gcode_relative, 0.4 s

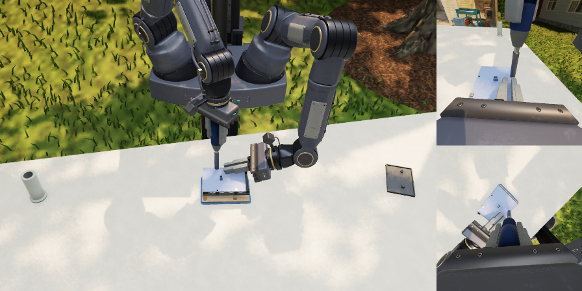R 428 14 178, 0 0 -100, -60 -80 0, 33. L 437 49 62, -1 -94 -35, -100 1 -1, 7. Base. Camera 1233 56 920, -72 -3 -69, -5 100 0

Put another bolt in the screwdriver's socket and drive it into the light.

T1 G91 G1 X1.4 Y1.6 Z46.5 A0.1 B-0.1 C0.6 S0.0
T2 G91 G1 X-0.1 Y1.3 Z3.0 A0.0 B0.0 C0.0 S8.7
